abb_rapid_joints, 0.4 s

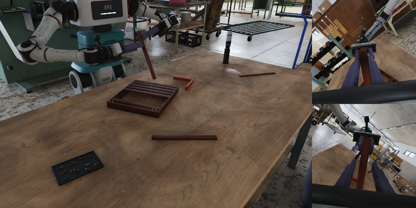R joints 46 51 -57 98 -27 50 -120, 450 -33 252, 0 100 0, 87 0 50, 45. L joints 50 55 -53 116 -51 39 -88, 428 16 290, 10 -98 -18, -87 1 -49, 23. Torso joints 334. Base. Camera 1392 -766 559, -65 59 -47, 67 74 0
T_ROB_R: MoveAbsJ [46.2,50.6,-57.4,98.5,-26.7,50.0,-119.6], vmax, fine, tool0;
T_ROB_R: g_MoveTo 45.5;
T_ROB_L: MoveAbsJ [50.3,55.3,-53.4,115.5,-50.8,39.3,-87.9], vmax, fine, tool0;
T_ROB_L: g_MoveTo 23.5;
Set_torso [334.4];
Set_base [0.0,0.0,0.0];

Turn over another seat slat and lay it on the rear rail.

T_ROB_R: MoveAbsJ [46.8,48.5,-58.4,99.3,-28.3,47.3,-118.5], vmax, fine, tool0;
T_ROB_L: MoveAbsJ [50.2,55.3,-53.3,115.6,-50.7,39.3,-87.9], vmax, fine, tool0;
T_ROB_L: g_MoveTo 0.4;
